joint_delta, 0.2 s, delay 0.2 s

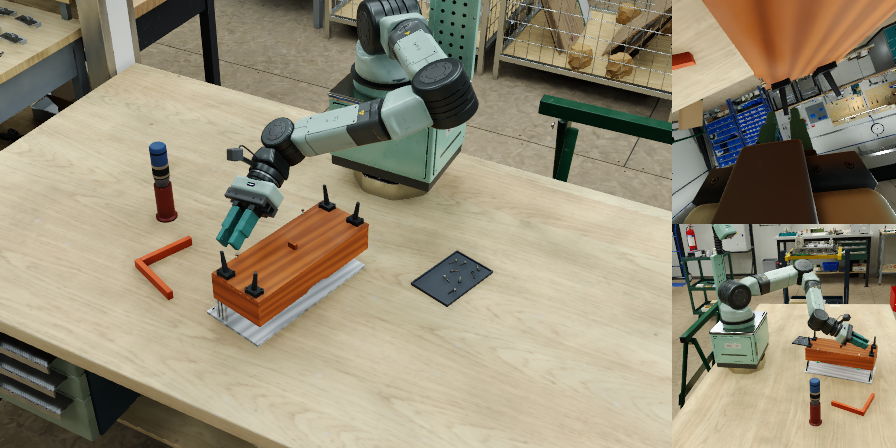R joints -47 82 -67 125 -14 -68 -94, 568 -76 176, 88 -2 -47, 12 98 18, 20. Camera 1664 733 1239, -70 -38 -61, -47 88 0

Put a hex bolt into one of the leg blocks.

R450632410503513466655508
